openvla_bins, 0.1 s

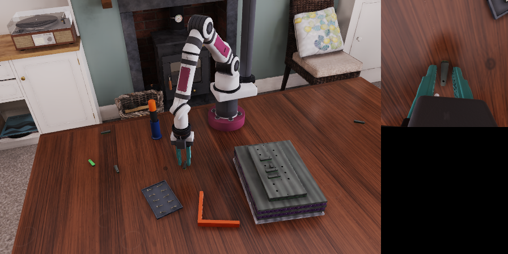R -24 136 1199, 5 81 59, -99 -4 14, 23. Camera 1604, -5 -81 -59

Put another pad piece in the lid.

128 130 130 128 128 128 74
